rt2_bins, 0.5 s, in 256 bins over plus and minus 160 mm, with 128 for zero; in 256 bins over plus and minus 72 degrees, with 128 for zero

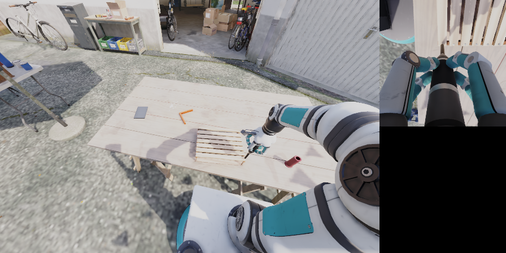R 421 -58 983, 1 2 -100, 68 -73 -1, 29, tips 0 -22 145, 22 -7 145, 13 18 145, -13 18 144, -21 -7 145. Base. Head 13 51. Camera 15 203 1577, 61 14 -78, 22 -97 0

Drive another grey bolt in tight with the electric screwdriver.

0 129 126 128 128 128 128 232 128 128 128 128 128 128 128 128 128 128 128 128 128 128 128 128 128 128 128 128
